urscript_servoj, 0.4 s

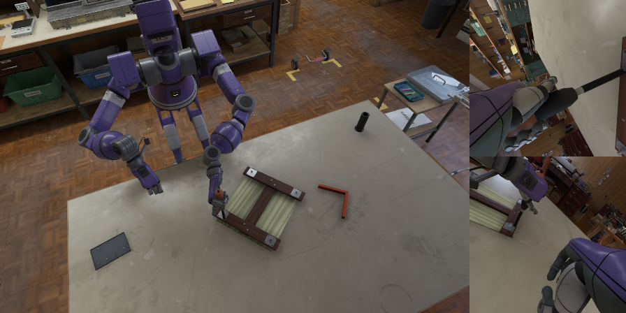R joints 75 48 -34 110 54 -82 20, 556 -208 172, 0 -1 -100, 94 34 0, 4, tips 17 33 106, 18 61 108, 7 43 74, -10 40 66. L joints 99 16 -79 72 4 -49 -8, 760 42 180, 80 50 -34, -50 86 9, 0, tips 66 -96 79, 21 -30 73, 5 -26 65, -11 -25 60. Torso joints 385. Base. Camera 1226 -68 1119, -59 18 -79, 35 93 -5
servoj([1.3159, 0.8393, -0.5959, 1.9166, 0.9446, -1.4235, 0.3470]) # right
rq_move(245) # right
set_thumb([0.017, 0.033, 0.106]) # right
set_index([0.018, 0.061, 0.108]) # right
set_middle([0.007, 0.043, 0.074]) # right
set_ring([-0.010, 0.040, 0.066]) # right
servoj([1.7365, 0.2845, -1.3760, 1.2523, 0.0747, -0.8544, -0.1354]) # left
rq_move(255) # left
set_thumb([0.066, -0.096, 0.079]) # left
set_index([0.021, -0.030, 0.073]) # left
set_middle([0.005, -0.026, 0.065]) # left
set_ring([-0.011, -0.025, 0.060]) # left
set_torso([0.385])
set_base([0.000, 0.000, 0.0000])

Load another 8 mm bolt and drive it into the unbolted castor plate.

servoj([1.3154, 0.8398, -0.5957, 1.9176, 0.9447, -1.4235, 0.3474]) # right
set_thumb([0.018, 0.032, 0.107]) # right
set_middle([0.006, 0.042, 0.074]) # right
set_ring([-0.010, 0.040, 0.065]) # right
servoj([1.7425, 0.2857, -1.3736, 1.2545, 0.0921, -0.8563, -0.1435]) # left
set_thumb([0.064, -0.096, 0.080]) # left
set_index([0.021, -0.030, 0.069]) # left
set_middle([0.006, -0.029, 0.061]) # left
set_ring([-0.011, -0.028, 0.055]) # left
set_base([0.000, 0.000, -0.0001])
